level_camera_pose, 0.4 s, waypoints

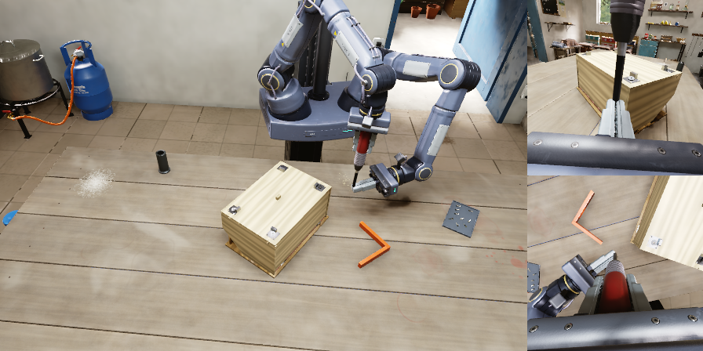R 301 708 909, 0 100 0, -97 0 25, 32. L 310 875 909, -95 16 -26, -26 0 97, 1. Base. Camera 1033, 1 67 74, 100 -1 0
R575677477500600500403500525032 L578719477405516474474500597001 B500500500

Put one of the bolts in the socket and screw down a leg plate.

R575677477500600500403500525022 L577719477405516474474500597014
